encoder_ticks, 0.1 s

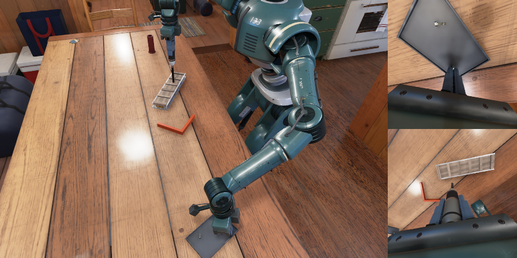R joints 113 39 -101 111 -73 87 98, 407 -134 285, 0 0 -100, -48 -88 0, 30. L joints 66 70 -94 64 -93 73 -34, 383 588 17, -20 12 -97, -50 -87 0, 2. Torso joints 394. Base. Camera 584 914 822, -18 -70 -69, -97 26 0
3330,2488,895,3309,1220,3038,3166,30,2800,2839,973,2771,984,2884,1661,2,394,0,0,2048

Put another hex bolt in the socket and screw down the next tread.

3330,2488,897,3309,1221,3040,3155,0,2809,2848,976,2784,981,2895,1664,2,394,0,0,2048
